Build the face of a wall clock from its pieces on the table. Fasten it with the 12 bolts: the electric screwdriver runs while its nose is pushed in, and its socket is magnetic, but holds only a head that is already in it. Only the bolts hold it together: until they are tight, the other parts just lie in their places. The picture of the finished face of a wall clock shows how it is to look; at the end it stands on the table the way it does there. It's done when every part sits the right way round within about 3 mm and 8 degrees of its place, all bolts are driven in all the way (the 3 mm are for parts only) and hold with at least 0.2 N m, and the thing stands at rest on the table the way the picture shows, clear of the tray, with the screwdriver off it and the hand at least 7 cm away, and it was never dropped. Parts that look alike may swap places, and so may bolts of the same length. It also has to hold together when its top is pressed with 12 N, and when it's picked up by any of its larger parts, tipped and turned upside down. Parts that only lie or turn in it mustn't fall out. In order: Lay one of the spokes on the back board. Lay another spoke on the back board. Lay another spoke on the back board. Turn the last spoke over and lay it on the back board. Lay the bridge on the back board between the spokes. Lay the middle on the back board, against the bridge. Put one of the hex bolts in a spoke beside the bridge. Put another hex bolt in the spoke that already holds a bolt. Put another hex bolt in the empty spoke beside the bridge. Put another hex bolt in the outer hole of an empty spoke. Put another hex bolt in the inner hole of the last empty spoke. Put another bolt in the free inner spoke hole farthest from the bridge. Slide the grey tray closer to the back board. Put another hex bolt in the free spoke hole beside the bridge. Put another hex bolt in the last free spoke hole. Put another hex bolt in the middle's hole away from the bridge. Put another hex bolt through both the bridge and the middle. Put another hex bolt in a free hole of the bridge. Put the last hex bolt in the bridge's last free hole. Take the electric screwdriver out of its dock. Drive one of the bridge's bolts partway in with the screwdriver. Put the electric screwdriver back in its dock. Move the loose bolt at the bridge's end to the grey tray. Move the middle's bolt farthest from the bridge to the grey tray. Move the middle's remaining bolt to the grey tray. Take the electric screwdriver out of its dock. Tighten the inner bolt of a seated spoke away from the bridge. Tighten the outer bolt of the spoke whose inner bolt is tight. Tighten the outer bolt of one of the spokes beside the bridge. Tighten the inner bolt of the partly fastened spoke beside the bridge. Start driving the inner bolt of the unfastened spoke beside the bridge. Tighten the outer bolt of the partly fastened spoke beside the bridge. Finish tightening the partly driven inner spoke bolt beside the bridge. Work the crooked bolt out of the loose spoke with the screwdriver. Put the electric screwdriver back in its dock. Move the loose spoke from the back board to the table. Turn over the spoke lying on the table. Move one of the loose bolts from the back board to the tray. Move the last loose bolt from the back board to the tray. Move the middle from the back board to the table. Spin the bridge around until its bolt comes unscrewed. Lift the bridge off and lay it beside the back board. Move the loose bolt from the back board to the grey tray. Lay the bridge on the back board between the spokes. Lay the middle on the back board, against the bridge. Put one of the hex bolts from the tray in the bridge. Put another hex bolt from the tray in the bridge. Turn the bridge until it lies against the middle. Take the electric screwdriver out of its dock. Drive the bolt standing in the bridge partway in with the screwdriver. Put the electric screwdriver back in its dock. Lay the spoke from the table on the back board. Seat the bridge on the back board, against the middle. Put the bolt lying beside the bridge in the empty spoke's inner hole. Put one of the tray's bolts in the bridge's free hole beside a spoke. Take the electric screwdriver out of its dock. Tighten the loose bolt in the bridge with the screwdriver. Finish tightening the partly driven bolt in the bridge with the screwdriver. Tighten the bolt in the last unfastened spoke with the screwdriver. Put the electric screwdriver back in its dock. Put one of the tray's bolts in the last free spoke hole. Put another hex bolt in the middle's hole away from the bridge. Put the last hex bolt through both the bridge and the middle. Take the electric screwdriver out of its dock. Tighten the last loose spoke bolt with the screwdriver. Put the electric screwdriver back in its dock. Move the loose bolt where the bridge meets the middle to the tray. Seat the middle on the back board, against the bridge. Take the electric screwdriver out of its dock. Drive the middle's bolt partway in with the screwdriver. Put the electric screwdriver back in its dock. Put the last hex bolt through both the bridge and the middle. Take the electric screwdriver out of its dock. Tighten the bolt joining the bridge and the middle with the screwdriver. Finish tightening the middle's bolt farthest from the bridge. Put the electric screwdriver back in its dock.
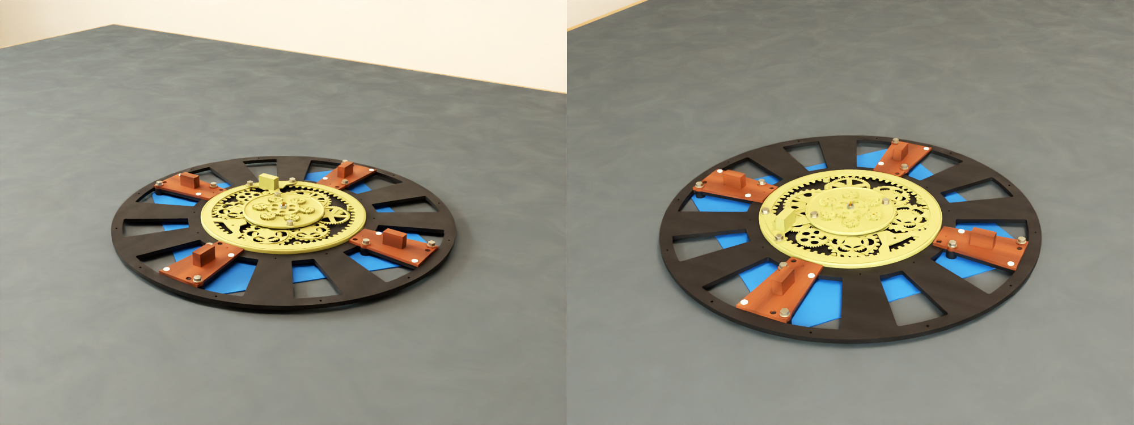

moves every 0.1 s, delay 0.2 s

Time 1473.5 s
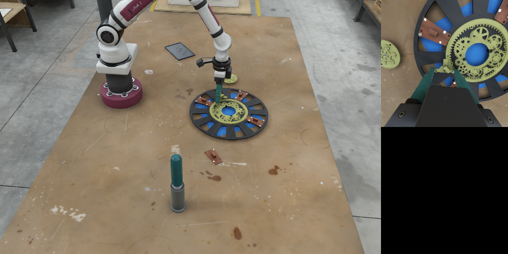C543 R532694502502600502481503402051

hold
hold
hold
R500503501505501499500
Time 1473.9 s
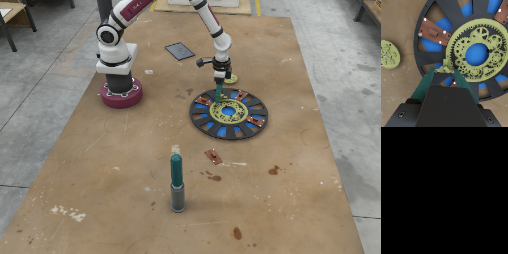C543 R532694502502600502481503402051

R500503501506501499500
hold
hold
hold
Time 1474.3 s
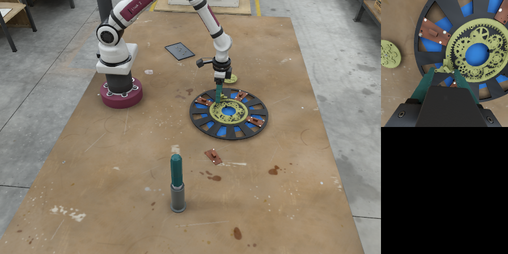C543 R532694502502600504481504402051

R500504501504500499500
hold
hold
hold
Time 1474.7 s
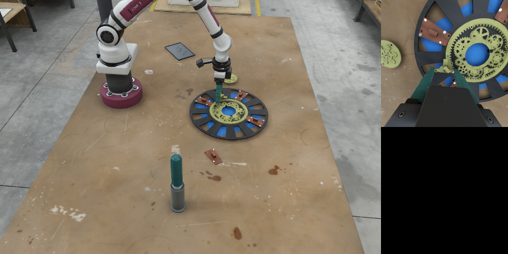C543 R532694502502600504481505402051

hold
hold
hold
hold
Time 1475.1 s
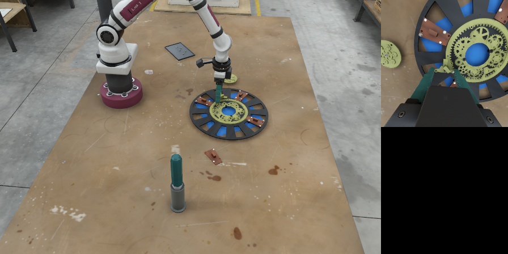C543 R532694502502600505481505402051

hold
hold
hold
hold
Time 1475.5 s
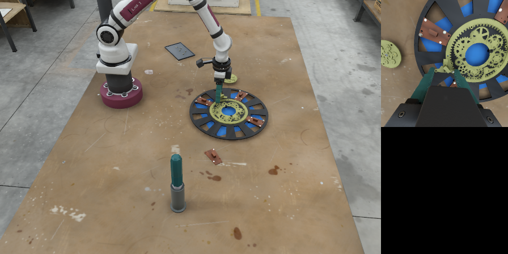C543 R532694502502600505481505402051

hold
hold
hold
hold
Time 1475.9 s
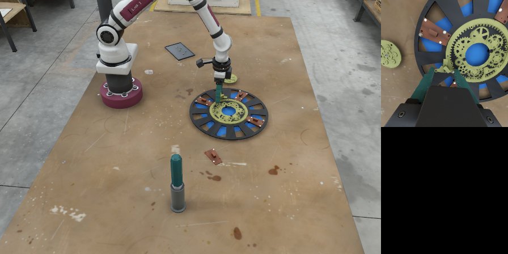C543 R532694502502600505481505402051

hold
hold
hold
hold
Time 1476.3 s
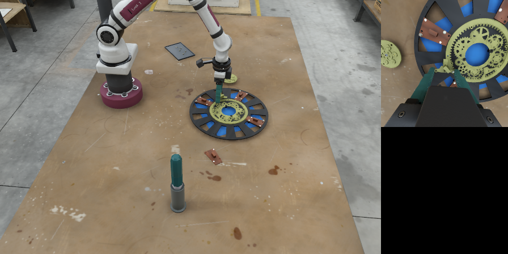C543 R532694502502600505481505402051

hold
hold
hold
hold
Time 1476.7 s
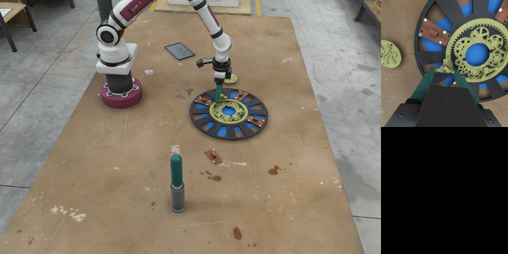C543 R532694502502600505481505402051

R500504501504501499500
R500504501506500499500
R500503502506500498500
hold
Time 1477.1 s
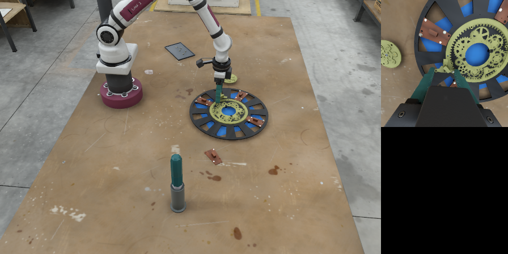C543 R532694502502600505481505402051

R500504502505501499500
hold
hold
hold
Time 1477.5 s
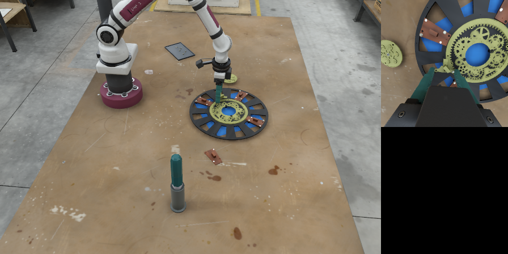C543 R532694502503600507481508402051

hold
hold
hold
hold
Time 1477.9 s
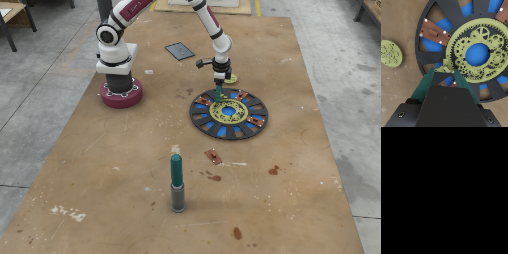C543 R532694502503600507481508402051

hold
hold
hold
hold
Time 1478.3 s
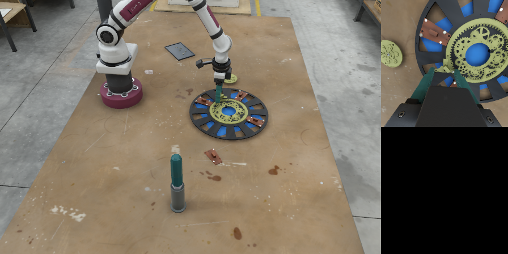C543 R532694502503600507481508402051

hold
hold
hold
hold
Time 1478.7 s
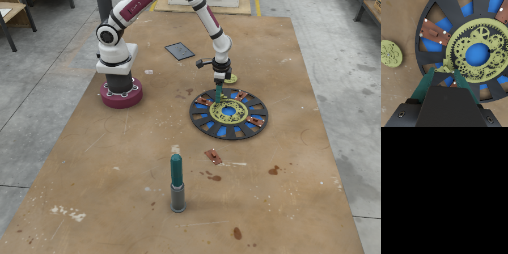C543 R532694502503600507481508402051

hold
hold
hold
hold
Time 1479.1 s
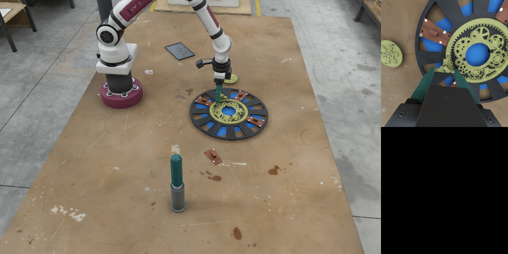C543 R532694502503600507481508402051

hold
hold
hold
hold
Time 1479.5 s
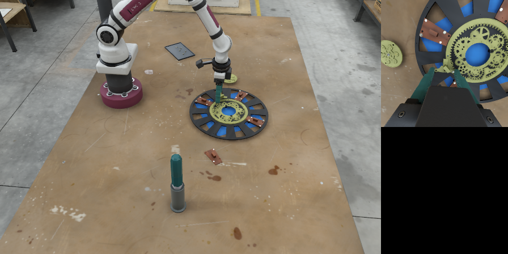C543 R532694502503600507481508402051

hold
hold
hold
hold
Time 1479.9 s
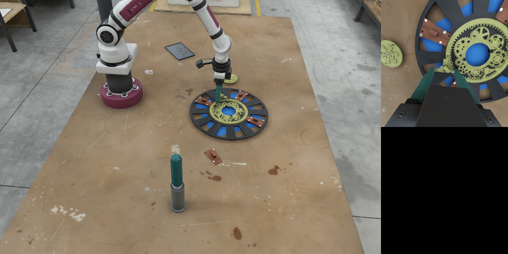C543 R532694502503600508481508402051

hold
hold
hold
hold
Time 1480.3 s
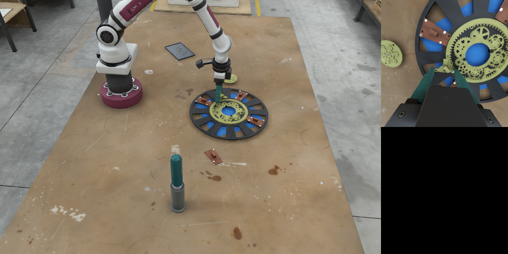C543 R532694502503600508481508402051

hold
hold
hold
hold
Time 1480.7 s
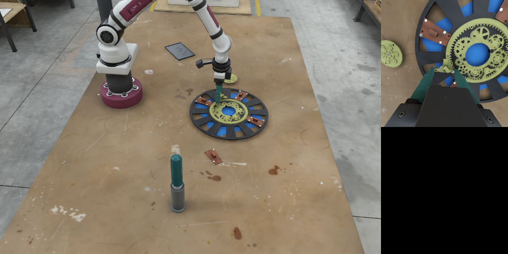C543 R532694502503600508481508402051

hold
hold
hold
hold
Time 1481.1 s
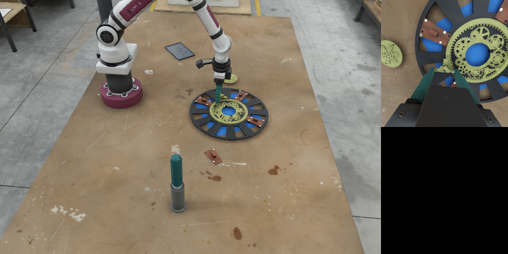C543 R532694502503600508481508402051

hold
hold
hold
hold
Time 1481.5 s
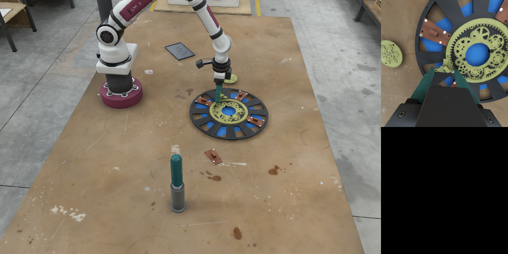C543 R532694502503600508481508402051

hold
hold
hold
hold
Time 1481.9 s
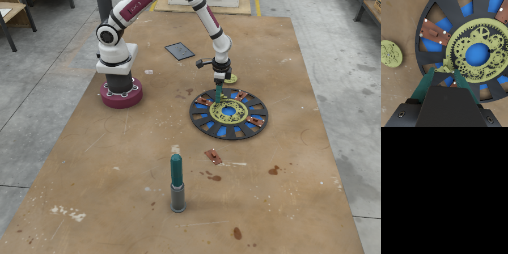C543 R532694502503600508481508402051

R500504501502500500500
R500503501501500500500
R499503501500500500500
R499502500499500500500
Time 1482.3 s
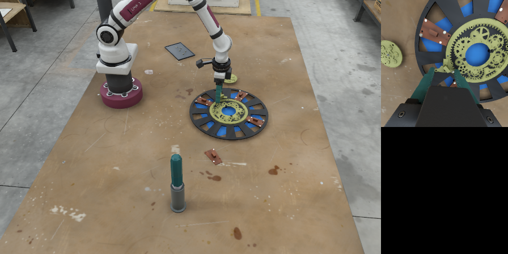C543 R532694502503600507481507402051

R499502500499500500500
R499501500498500501500
hold
R499501500500500500514
